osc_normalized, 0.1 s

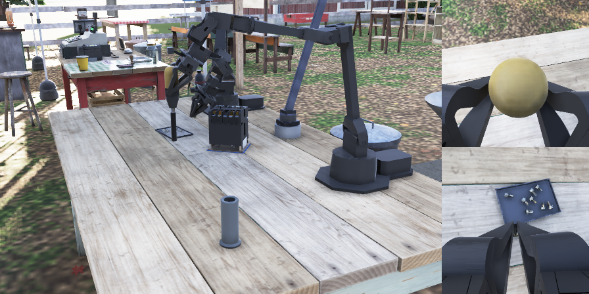R 322 -175 81, 47 -20 -86, -7 -98 18, 4. L 560 348 293, 52 -13 -84, -24 -97 1, 35. Camera 897 1484 525, -36 -88 -31, -92 39 -2

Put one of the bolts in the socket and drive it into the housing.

[-0.029, 0.024, 0.029, -0.124, -0.029, 0.235, 1.00, -0.035, -0.129, 0.013, 0.000, 0.000, -0.066, 0.23]
